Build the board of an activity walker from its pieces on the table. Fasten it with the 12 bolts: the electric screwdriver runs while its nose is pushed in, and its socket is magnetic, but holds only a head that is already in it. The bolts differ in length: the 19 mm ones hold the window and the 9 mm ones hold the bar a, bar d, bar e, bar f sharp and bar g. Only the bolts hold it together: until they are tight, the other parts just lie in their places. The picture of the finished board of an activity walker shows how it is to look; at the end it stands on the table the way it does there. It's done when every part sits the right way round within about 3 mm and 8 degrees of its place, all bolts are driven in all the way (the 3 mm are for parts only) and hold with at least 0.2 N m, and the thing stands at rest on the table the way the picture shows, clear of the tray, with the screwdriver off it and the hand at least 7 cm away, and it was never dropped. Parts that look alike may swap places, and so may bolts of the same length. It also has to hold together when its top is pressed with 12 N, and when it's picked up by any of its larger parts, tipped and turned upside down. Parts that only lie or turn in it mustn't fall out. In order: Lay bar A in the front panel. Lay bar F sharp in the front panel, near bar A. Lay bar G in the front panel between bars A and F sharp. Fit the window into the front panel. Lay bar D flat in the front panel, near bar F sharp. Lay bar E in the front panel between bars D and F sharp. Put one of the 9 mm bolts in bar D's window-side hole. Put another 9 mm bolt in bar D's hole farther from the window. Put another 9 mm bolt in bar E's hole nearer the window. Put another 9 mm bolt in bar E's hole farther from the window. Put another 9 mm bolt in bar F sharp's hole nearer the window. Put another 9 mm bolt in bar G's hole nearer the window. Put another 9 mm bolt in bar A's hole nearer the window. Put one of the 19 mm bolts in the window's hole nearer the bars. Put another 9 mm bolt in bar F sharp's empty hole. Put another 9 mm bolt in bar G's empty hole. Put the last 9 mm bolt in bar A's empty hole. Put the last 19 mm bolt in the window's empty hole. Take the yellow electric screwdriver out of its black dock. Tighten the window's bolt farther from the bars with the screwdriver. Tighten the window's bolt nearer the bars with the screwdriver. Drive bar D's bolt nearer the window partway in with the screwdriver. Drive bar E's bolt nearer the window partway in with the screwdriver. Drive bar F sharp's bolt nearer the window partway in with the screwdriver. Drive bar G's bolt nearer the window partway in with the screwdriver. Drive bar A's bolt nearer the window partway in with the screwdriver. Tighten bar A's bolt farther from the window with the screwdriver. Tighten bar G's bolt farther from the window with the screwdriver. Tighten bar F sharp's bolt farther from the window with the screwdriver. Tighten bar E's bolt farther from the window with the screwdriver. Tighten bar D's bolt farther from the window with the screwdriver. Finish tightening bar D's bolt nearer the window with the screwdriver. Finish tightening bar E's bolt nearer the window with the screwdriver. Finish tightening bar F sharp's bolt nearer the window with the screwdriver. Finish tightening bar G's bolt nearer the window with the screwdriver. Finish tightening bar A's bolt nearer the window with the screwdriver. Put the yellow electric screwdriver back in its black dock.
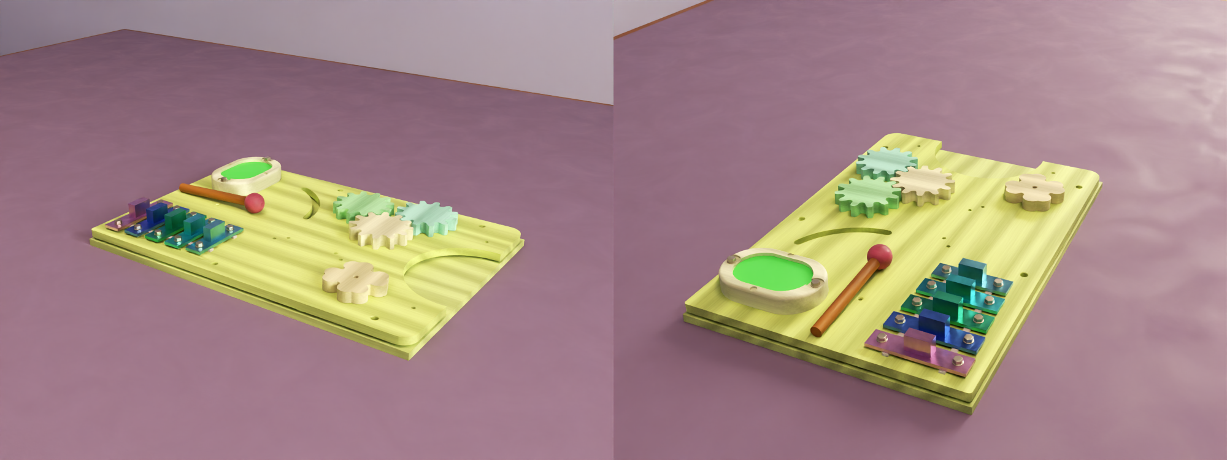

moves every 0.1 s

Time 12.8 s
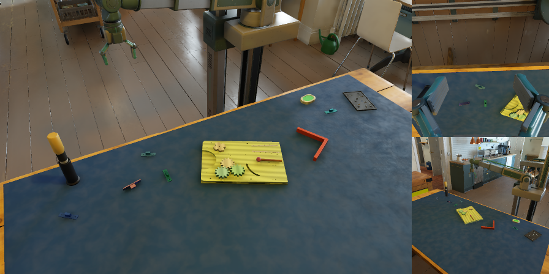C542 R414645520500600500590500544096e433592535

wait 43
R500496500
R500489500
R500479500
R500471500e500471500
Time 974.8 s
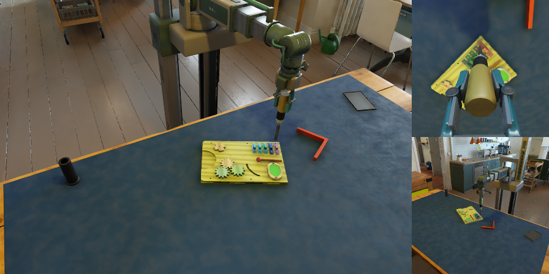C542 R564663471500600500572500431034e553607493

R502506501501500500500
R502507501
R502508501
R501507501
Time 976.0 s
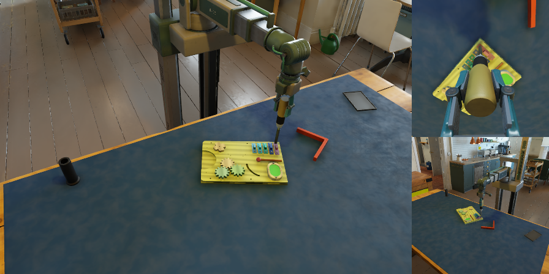C542 R565669471500600500565501424034e554612493

R499499501500525500500
R499499501500525500500
R499499501500525500500
R499499501500525500500
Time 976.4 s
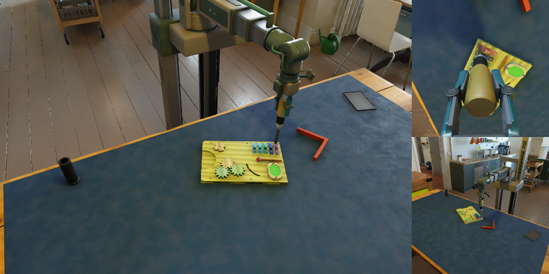C542 R565669472500600500540500408034e553612493

R500499500500525500500
R500499500501525500500
R500499500501525500500
R499500501500525500500
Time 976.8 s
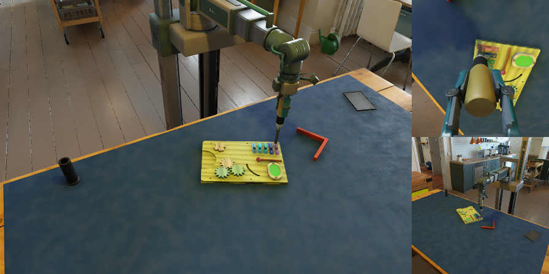C542 R565669472500600501511501401034e553612493

R499499502500522500500
R499499501500514500500
hold
hold
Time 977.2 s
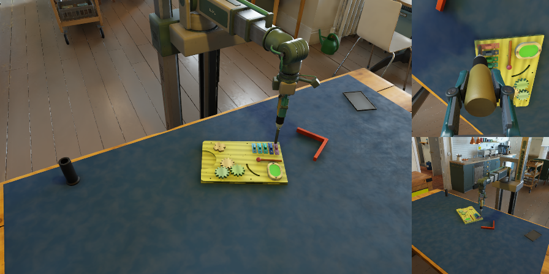C542 R565669472500600500492500400034e553612493

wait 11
R500500501
R500501501
R500502501
R500503500
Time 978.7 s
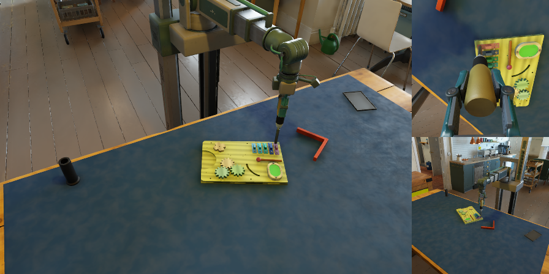C542 R565669472500600500492500400034e553612494

R500504500501494500500
R500505500501486500500
R500504500501481500500
R501504500501479501500
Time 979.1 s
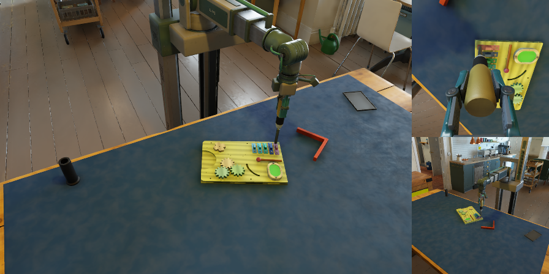C542 R565670472501600500507500400034e553612493

R501504499501479501500
R501504500501478501500
R500503500501478500500
R500503500501478500500
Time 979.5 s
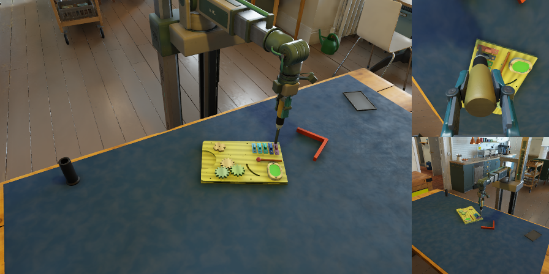C542 R565670472500600500531500405034e553613493

R500503500501478500500
R501503499501478500500
R501503500501478500500
R501503500501479500500
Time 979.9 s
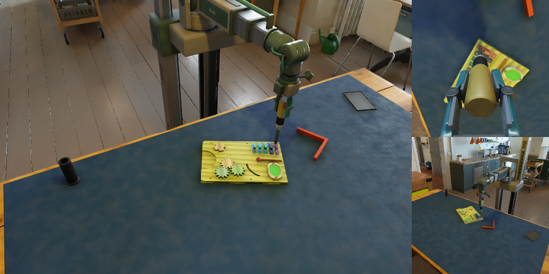C542 R565670471500600500554500416034e553613493

R501503500500479500500
R501503500501479500500
R501503500501484500500
R501504500
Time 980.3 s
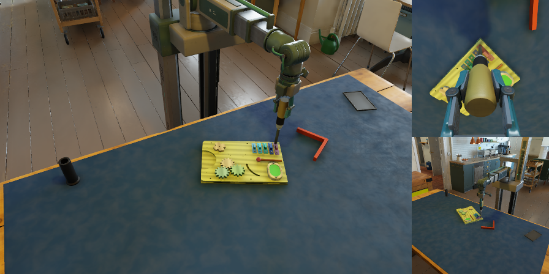C542 R565670471500600500571501430034e554613493

hold
hold
hold
hold
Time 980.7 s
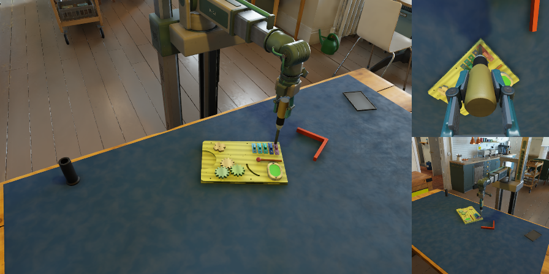C542 R565670471500600500572501431034e554613493

R500503500
hold
R500504500
hold
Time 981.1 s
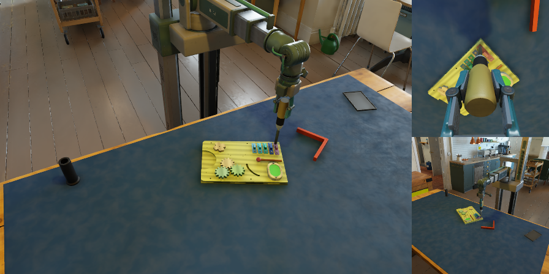C542 R565671471500600500572500431034e554613493

hold
hold
hold
hold
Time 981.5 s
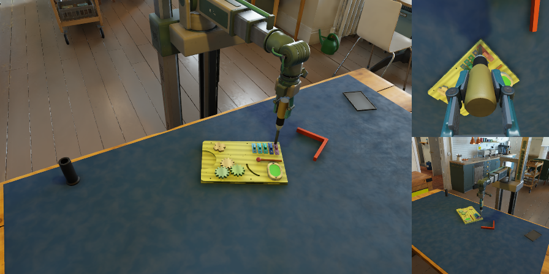C542 R565671471500600500573500431034e554613493

hold
hold
hold
hold
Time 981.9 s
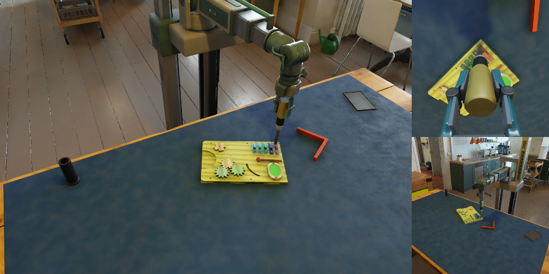C542 R565671471500600500572500431034e554613493

hold
hold
hold
hold
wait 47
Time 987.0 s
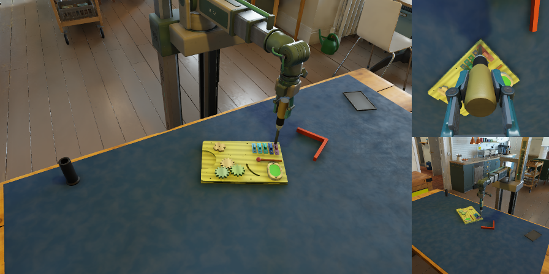C542 R565671471500600500572501431034e554613493

R500503501500500500500
R500501501
R501499500
R502498498502500502500
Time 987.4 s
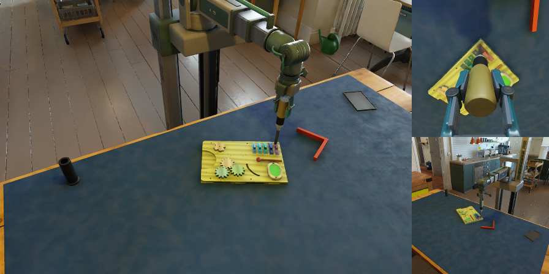C542 R565670472500600500572500431034e554613493

R506499495504500504500
R510500491507500507500
R513501488509500509500
R515502486510500510500
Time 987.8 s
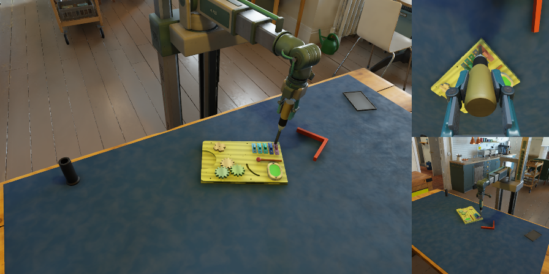C542 R569670468492599508572511431034e560613487

R515503486511501511500
R516504485511501511500
R516505485511500511500
R515506486510500510500
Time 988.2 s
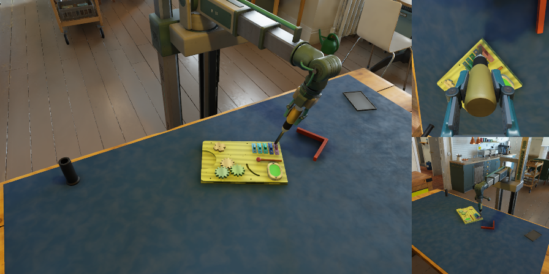C542 R574671463479596520569529434034e572616474

R513505488509500509500
R510503490507500508500
R507498494505500505500
R503492497502500502500
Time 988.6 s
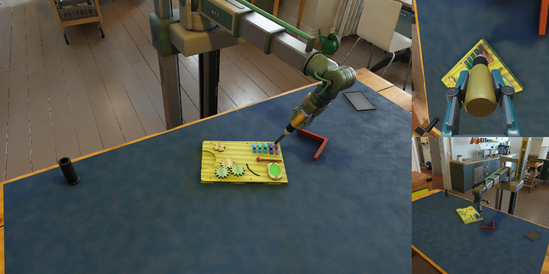C542 R578672460471592528566540436034e581619465

R497486499498500498500
R491484499495500494500
R484486499490500490500
R479488498487500486500
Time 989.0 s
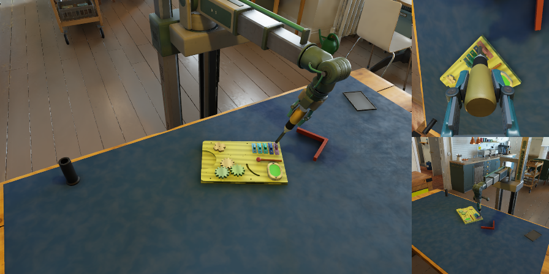C542 R574668460478595521569530434034e576614468

R476490498485500484500
R476493498485500484500
R479498499487500486500
R483501499489500489500
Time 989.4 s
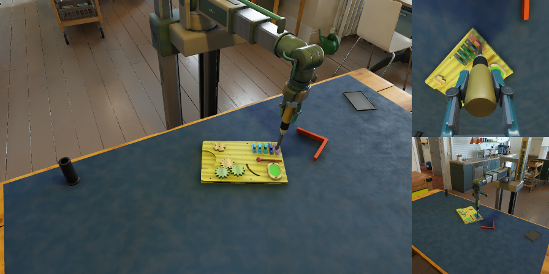C542 R567666459496600504572506431034e559610478

R490504499
R495505499
R499504500499500499500
hold
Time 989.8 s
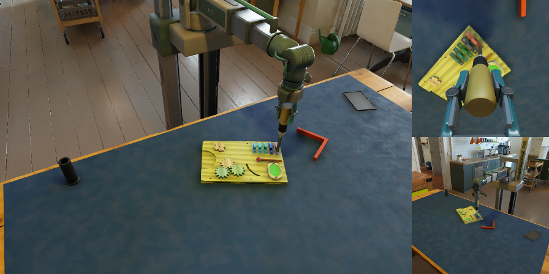C542 R565668459500600500572500431034e554611481

hold
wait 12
R501499500
R501500500
R501500501499500501500
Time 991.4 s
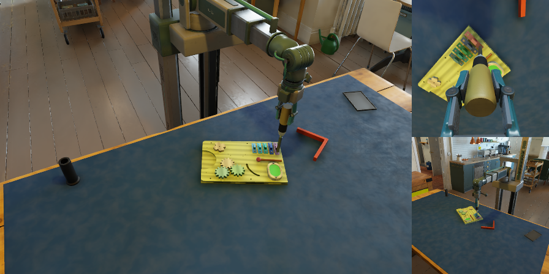C542 R565668459500600500572500431034e554611481

R501501501
R501502501
R500503501
R500504500
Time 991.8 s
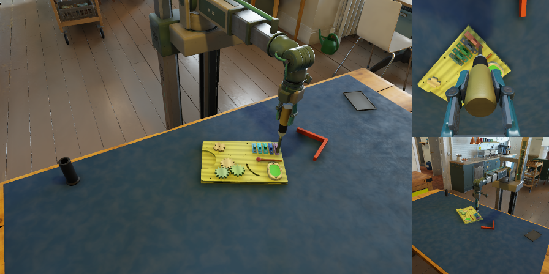C542 R565669459499600499572500431034e555612482

R500504500
R500506500
R500507500
hold
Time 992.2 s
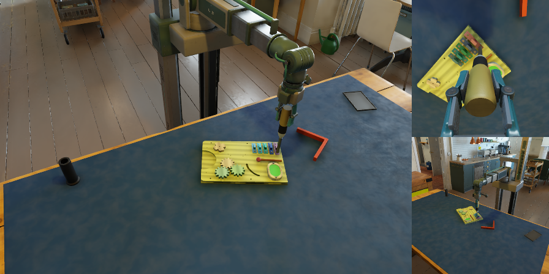C542 R565670459499600499572500431034e555613482

hold
hold
hold
R500504500
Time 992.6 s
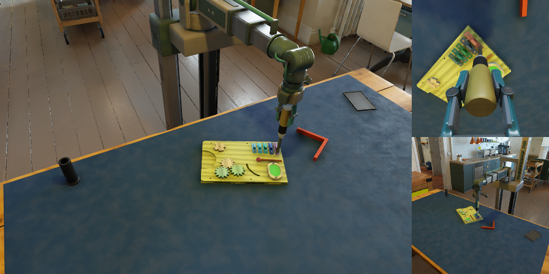C542 R565670459499600499572500431034e555613482

hold
hold
hold
hold
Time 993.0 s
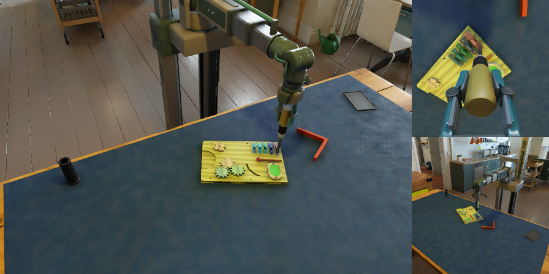C542 R565670459499600499572500431034e555613482

R500504500
hold
hold
R500504500
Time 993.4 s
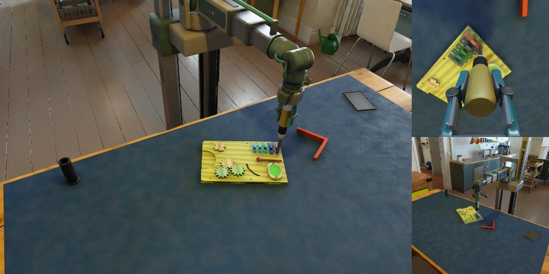C542 R565670459499600499572500431034e555613482

hold
hold
hold
hold
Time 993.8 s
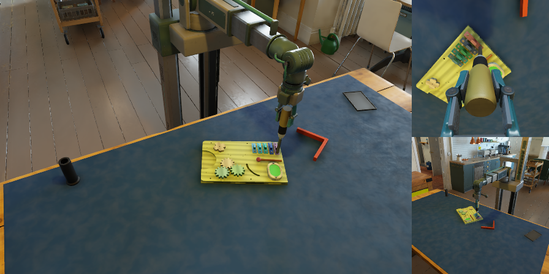C542 R565671459499600499572500431034e554613482

hold
hold
hold
hold
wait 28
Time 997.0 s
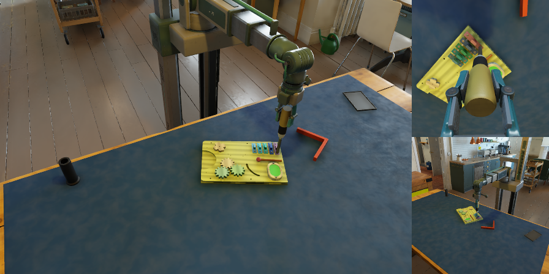C542 R565671459499600499572500431034e554613482

hold
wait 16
R500502500
R500501500
R499500500500500499500
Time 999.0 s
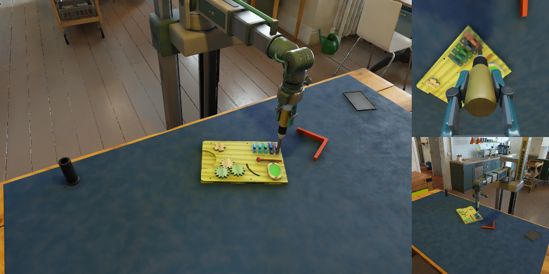C542 R565670459499600499572500431034e554613482

R497498501500500498500
R494498504498500496500
R490499508495500493500
R487501512492500491500
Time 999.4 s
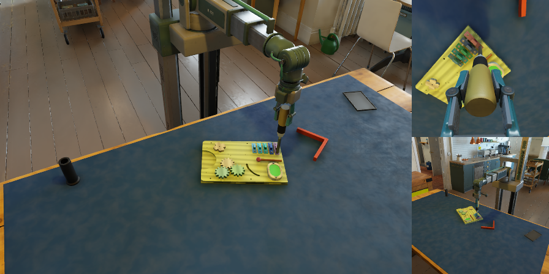C542 R563670460503600496572495431034e551613485

R485502514491500490500
R484503515490500490500
R485503515490500490500
R484504515490500489500
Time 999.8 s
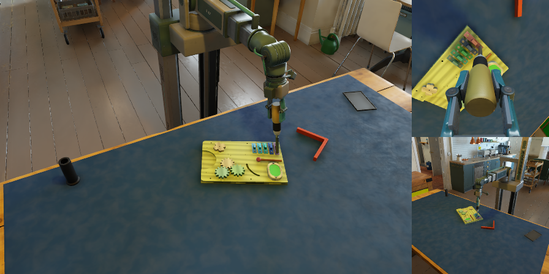C542 R558671465515598484570478432034e540614497

R485505514490500489500
R486505513491500490500
R489504511493500492500
R493499506
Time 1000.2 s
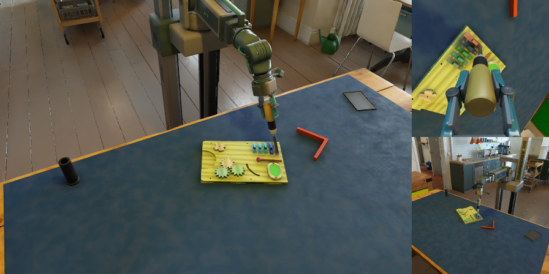C542 R553673470527593473567462436034e529618508

R497494502
R502490496503500504500
R506489490507500508500
R510489484512500513500
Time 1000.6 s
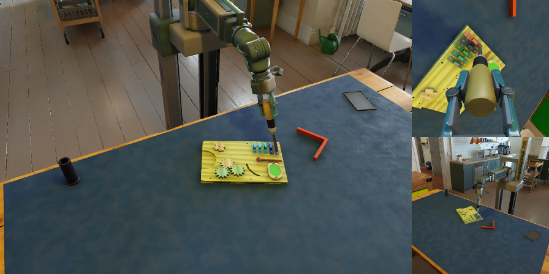C542 R553670469525594475568465435034e530616507

R512490480514500515500
R513492479515500516500
R513495480514500515500
R511497484512500512500
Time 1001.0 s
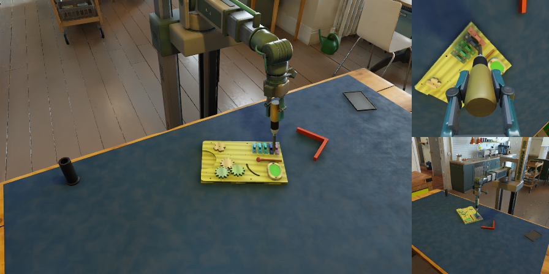C542 R557668463508599492572489431034e543611490

R507499489508500508500
R503500494505500504500
R501500498502500502500
hold
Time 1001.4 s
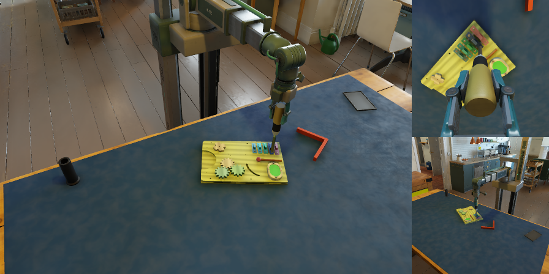C542 R559668460500600500572499431034e549611482

hold
hold
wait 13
R500500499501500499500
hold
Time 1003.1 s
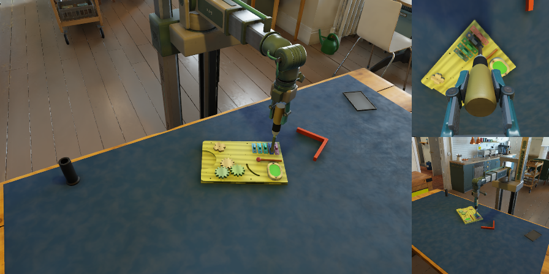C542 R559668460500600500572500431034e549611482

R499501498
R499502499
R499503500
R500503500
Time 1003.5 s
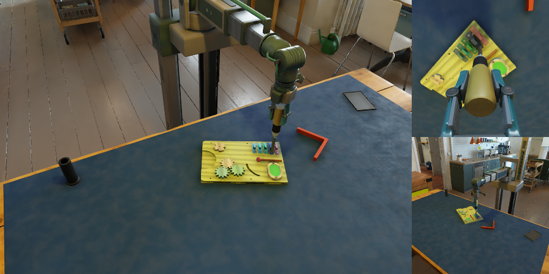C542 R559669459501600501572500431034e548612481

R500503500
R500504500
R500507500
hold
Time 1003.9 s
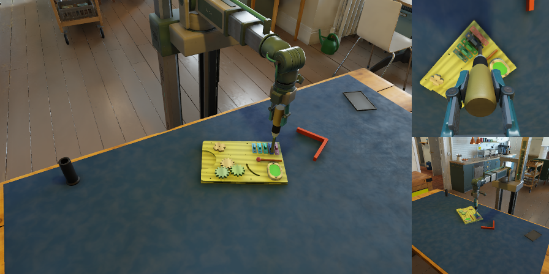C542 R559670459501600501572500431034e548612481

hold
R500504500
hold
hold
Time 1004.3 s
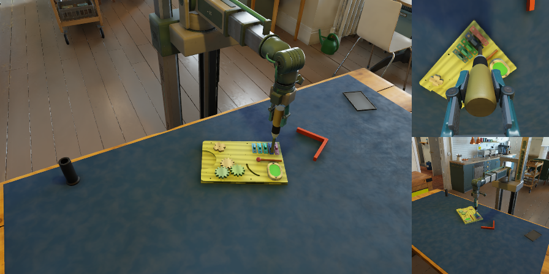C542 R559670459501600500572500431034e548613481

R500504500
hold
R500504500
hold
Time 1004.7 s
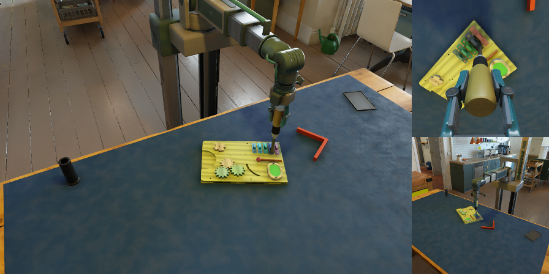C542 R559670459501600501572500431034e548613481

hold
hold
R500503500
hold
